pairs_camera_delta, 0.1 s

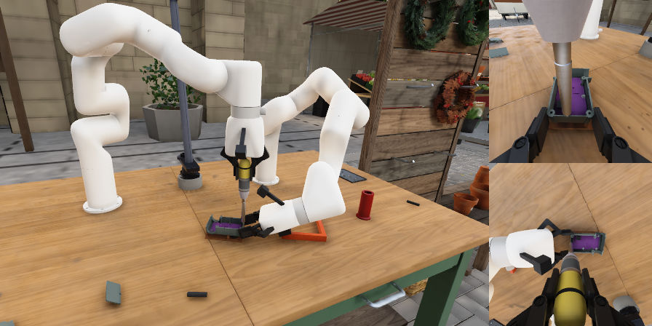R 0 21 741, -2 94 34, -99 -5 10, 31. L 9 186 804, -93 30 22, 11 -33 94, 61. Camera 480, 3 -94 -33

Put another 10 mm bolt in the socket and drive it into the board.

R: position x=+0 y=+0 z=+0 rotation rx=+0.0 ry=+0.0 rz=+0.1 grip=-31 | L: position x=+0 y=-1 z=+0 rotation rx=+0.0 ry=+0.0 rz=+0.1 grip=-9
